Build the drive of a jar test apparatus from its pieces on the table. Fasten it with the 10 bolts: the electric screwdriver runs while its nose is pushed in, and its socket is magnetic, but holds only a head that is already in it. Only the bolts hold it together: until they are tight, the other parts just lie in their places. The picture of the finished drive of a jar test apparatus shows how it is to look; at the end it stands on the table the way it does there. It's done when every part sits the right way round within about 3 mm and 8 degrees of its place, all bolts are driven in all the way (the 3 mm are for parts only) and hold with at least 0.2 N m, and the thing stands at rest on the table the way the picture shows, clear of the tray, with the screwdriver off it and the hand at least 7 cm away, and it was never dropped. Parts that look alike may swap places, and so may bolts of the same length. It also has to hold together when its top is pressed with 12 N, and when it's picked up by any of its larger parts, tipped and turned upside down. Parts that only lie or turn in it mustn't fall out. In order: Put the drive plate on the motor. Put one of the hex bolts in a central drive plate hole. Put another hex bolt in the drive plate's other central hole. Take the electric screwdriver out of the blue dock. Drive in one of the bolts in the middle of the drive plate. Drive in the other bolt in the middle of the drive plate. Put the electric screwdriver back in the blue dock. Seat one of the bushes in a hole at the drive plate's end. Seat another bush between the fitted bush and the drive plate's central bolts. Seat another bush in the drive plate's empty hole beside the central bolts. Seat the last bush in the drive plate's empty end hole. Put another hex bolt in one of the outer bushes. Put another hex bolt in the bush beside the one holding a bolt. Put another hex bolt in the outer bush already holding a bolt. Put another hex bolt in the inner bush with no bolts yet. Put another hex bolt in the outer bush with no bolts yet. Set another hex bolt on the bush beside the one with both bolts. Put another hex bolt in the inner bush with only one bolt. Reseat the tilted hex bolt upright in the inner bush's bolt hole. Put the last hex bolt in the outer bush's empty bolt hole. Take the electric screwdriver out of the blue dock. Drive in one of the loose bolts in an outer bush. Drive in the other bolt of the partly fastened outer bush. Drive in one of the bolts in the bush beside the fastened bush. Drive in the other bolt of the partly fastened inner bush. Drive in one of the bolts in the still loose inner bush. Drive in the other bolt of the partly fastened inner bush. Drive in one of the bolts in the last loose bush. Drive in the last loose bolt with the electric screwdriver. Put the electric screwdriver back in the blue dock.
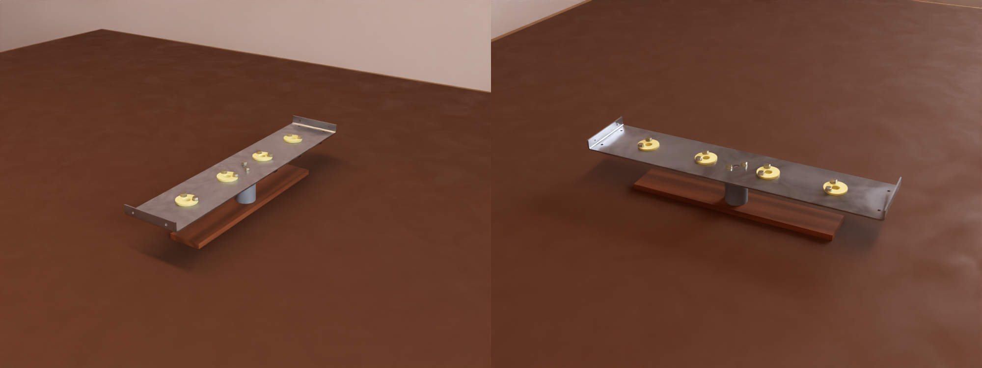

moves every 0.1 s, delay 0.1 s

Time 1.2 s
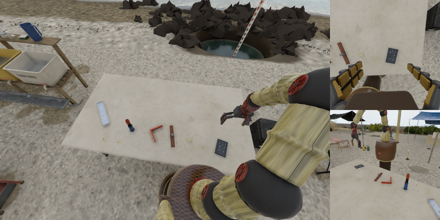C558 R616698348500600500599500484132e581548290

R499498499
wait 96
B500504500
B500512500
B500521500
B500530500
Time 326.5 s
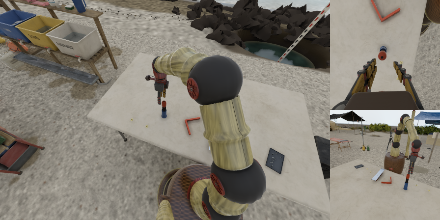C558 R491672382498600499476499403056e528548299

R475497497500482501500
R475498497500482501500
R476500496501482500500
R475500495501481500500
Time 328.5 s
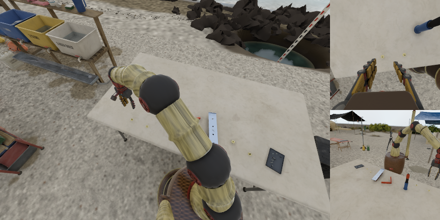C558 R435685375500600500590500455056e499565303

R490545498500493501500
R495543499501495501500
R498538500
R500530499
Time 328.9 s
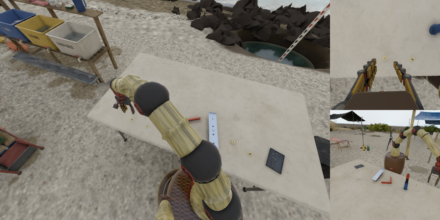C558 R431705374500600499594500466056e492576307

R500521499
R500512499
hold
hold
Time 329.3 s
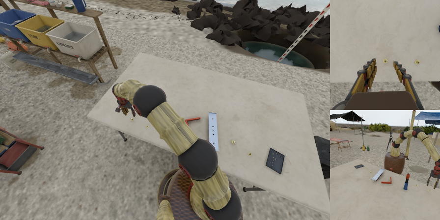C558 R431713374499600500594500465056e490582309

hold
hold
R501499499
hold
hold
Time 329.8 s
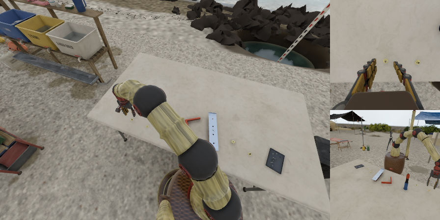C558 R431713374499600500594501465056e490583310

R501497499500499500500
hold
R501498499500500500500
hold
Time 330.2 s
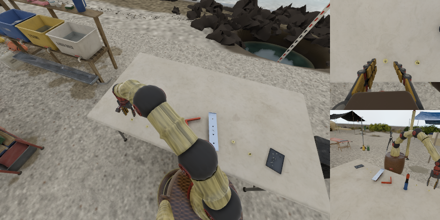C558 R431713374499600500594501466056e490583310

hold
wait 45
R501493498
R500488497501500499470
R499499493505501498500
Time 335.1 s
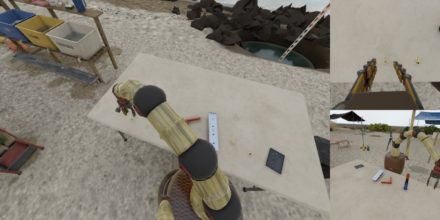C558 R431713374499600500594500466056e490582309

R497519489510501496500
R497529487511501495500
R497526489510501496500
R499519492507501498500
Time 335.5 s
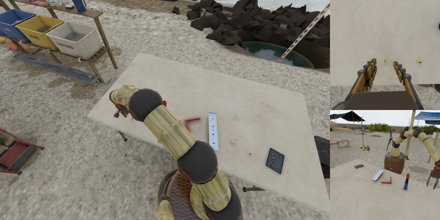C558 R430719371505599511593500464052e486583305

R501513496
R502506498502500500500
hold
hold
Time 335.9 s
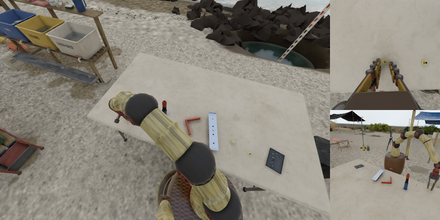C558 R430726370507598517593500463026e484586304

R500498499500500500500
hold
hold
hold
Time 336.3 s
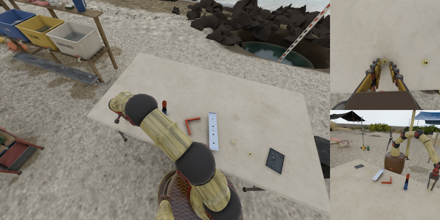C558 R430726369507598517593500464026e483586304

hold
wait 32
R500502500
R500505501
R501507500
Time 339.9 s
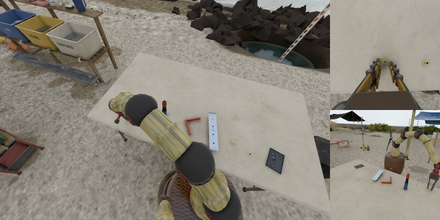C558 R429727370507598517593500464026e483587304

R501505499
R501502499
R500500499
R500500499500500500482
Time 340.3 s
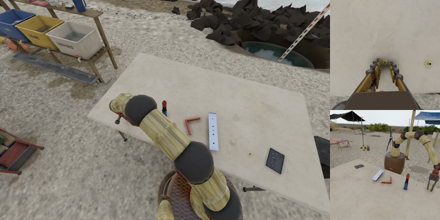C558 R429729370507598517593500464026e482589305

hold
R501500499
hold
hold
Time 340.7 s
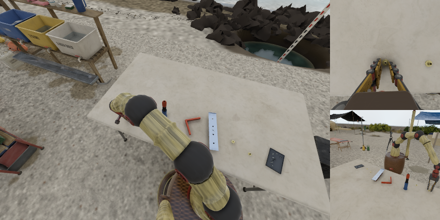C558 R429729370507598517593500464020e482589305

hold
hold
hold
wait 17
R502496499499501500500
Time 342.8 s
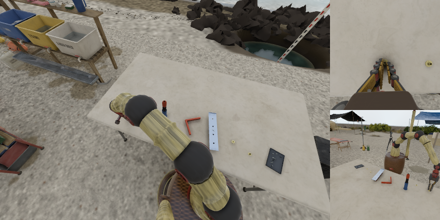C558 R429730370507598517593500463009e482589305

R504490501496501502500
R506483504493502503500
R511480507488503505500
R515482508485503507500
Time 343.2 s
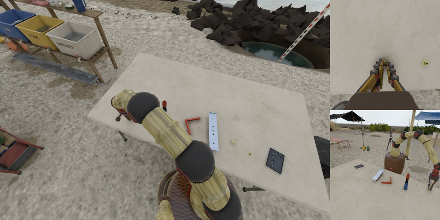C558 R431726371505599510592499461009e485587307

R517486511484503509500
R518491511484503510500
R520493512484503510500
R522493513485503511500
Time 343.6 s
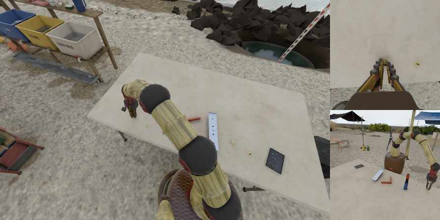C558 R438721375492599487590502457009e493588316

R524494513486503513500
R525495513487504514500
R528497513487504514500
R528497514488504514500
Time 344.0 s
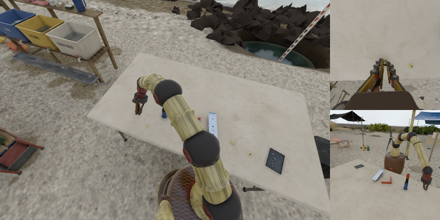C558 R447719381474591468587508452009e504593326

R529499513489504514500
R528500512490504515500
R528501512491504516500
R527501512491505516500
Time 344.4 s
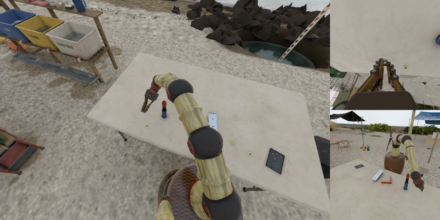C558 R458719387454577456582518445009e517601336

R526502510492505516500
R524503509493505517500
R522504508494506517500
R521505507495506517500
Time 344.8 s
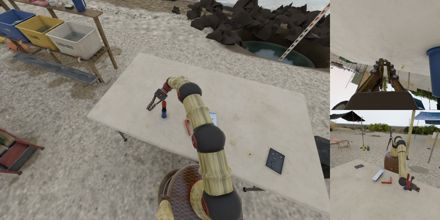C558 R468721392434558453572530437009e530613343

R520506506496506517500
R518508505496506517500
R515510504497506517500
R511511502498506515500
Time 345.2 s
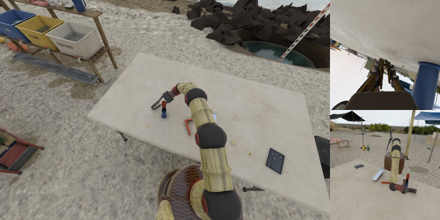C558 R476724396419537456557541429009e540627347

R508509501498505512500
R505506500499503508500
R503502499499502504500
hold
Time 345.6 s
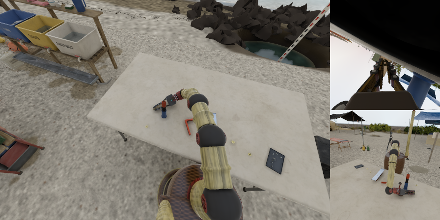C558 R479728397412524460547547425009e545639347

hold
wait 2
R500498499
hold
hold
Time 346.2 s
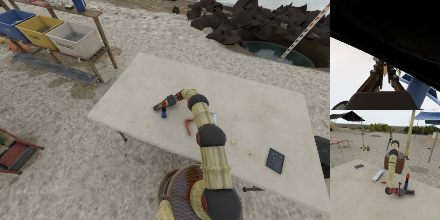C558 R479728397411523460546547425009e546640347

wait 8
R500501499
R500503499
R500503499
R501500499500500500505
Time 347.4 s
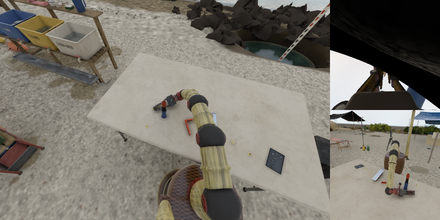C558 R479729397411523460546547425009e545641347

R501500499
R502500499
hold
hold
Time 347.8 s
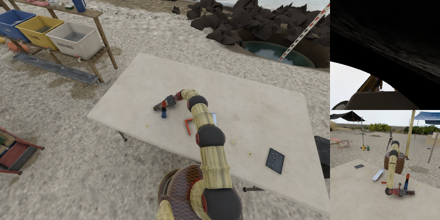C558 R479729398411522460546547425010e545642348

hold
hold
hold
hold
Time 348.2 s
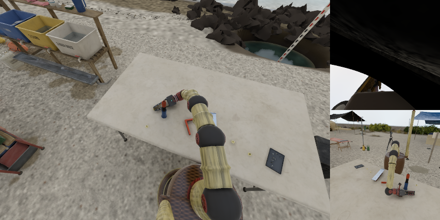C558 R479729398411522460546547425014e546643348

R501499499
R502498500
R504497500
R507496501
R511495503501500500500
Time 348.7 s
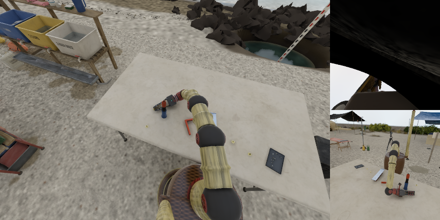C558 R480729398411523460546547424014e546642348

R516493505501500500521
R518489506
R519486506
R514486505
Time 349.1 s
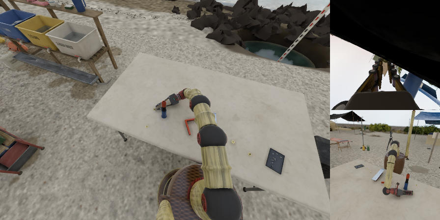C558 R485727400411523460546547425015e549642348

R508490502
R503494500
hold
hold
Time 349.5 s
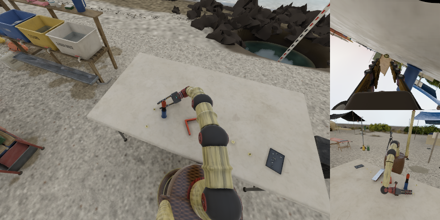C558 R489724402411523460546547425036e551640348

hold
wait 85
R500492499
R499483499501500498500
R496477501502500494500
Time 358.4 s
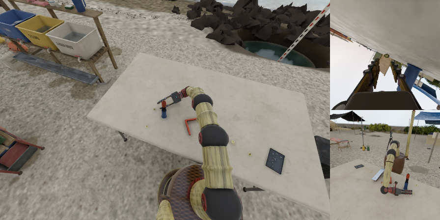C558 R489723402411523460546547425036e551639348

R493477503504500488500
R489483505505500484500
R487489508505501483500
R487495508505501482500
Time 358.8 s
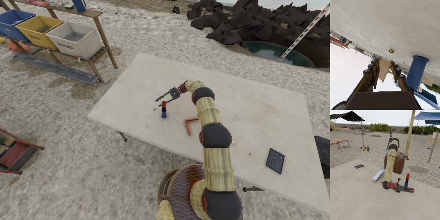C558 R486715404415538462552544427036e548623347

R487497508506501482500
R488497507506501482500
R488498506506501482500
R489498504507501483500
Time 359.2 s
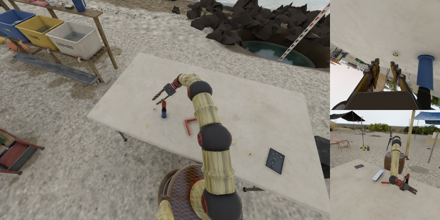C558 R480715408428561468561534429036e540611344

R490498499507501483500
R493498493506502482500
R495498489506502482500
R498498484507501482500
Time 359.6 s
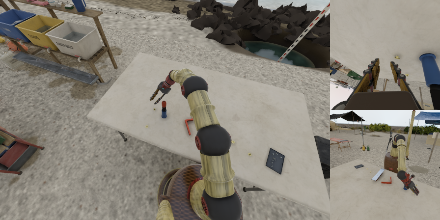C558 R476715408445580475567525430036e532599339

R499498481507501483500
R499498478506502483500
R499498477506502482500
R500499476507502482500
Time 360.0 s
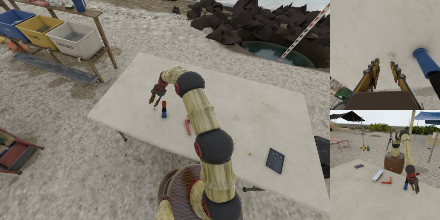C558 R475716401466593485570514430036e524586331

R500502475507502483500
R500507478506501484500
R500512482505501486500
R501515487503501490500
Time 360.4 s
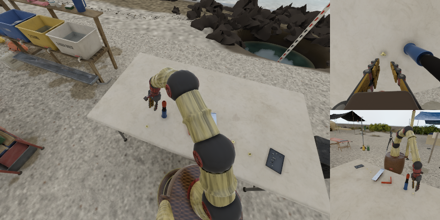C558 R475718392490599496570504429036e515578322

R502515492502501495500
R502513496501500498500
R502511498
R502506500
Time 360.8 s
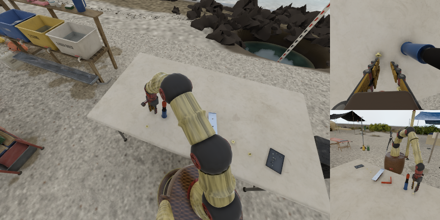C558 R476725389499600500570500428036e511581321

R504501501
R505498503
R506498503
R506499503
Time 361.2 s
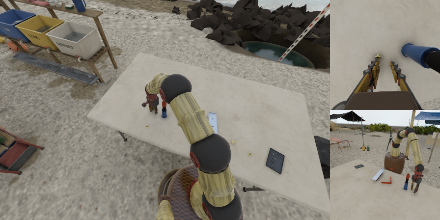C558 R477727390499600500570500428036e511582322

R505499503
R504495503
R503490502
R501488506
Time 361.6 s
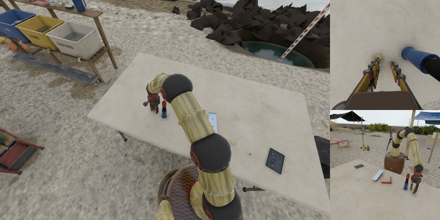C558 R478727391499600499570500428036e512583323

R500491512500500499500
R499495516
R499497516
R500497510
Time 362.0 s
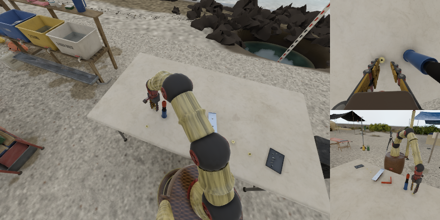C558 R478724396500600499570499428036e512584325

R501497504
hold
hold
hold
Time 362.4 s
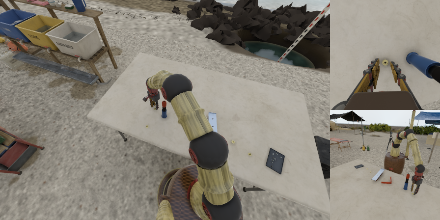C558 R478723399500600499570499428036e512585326

hold
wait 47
R501499498500498500500
R501499498500493500500
R501500498500488500500
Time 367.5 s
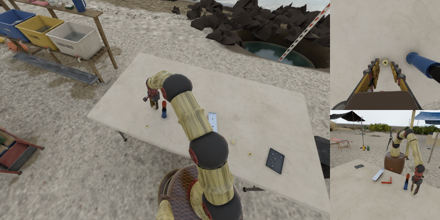C558 R478723399500600499570499429036e512585326

R500500499500485500500
R500501499500483501500
R501500499500482501500
R501500498500481500500
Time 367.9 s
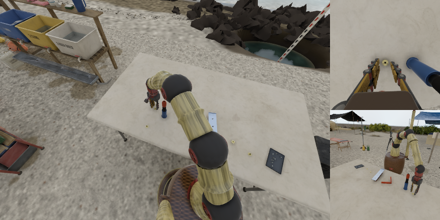C558 R478724399500600499584500445036e512586326

R501500498501481500500
R500501498500482500500
R501501499500483500500
R500501499500484500500
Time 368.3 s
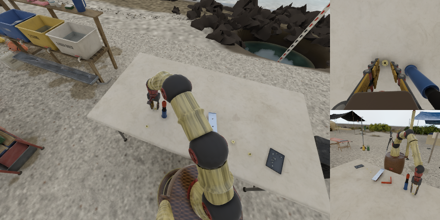C558 R478725398500600499595500470036e512586326

R501501499500486501500
R501503498500491501500
R501505498500496500500
R501506498
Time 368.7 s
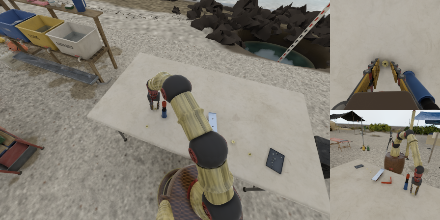C558 R478727398500600499599500490036e512587326

hold
R501500499
R501498499501500500482
hold
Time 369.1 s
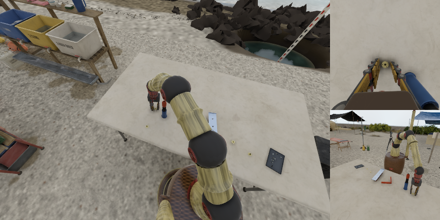C558 R478729398500600499600500491036e512589327

hold
hold
hold
hold
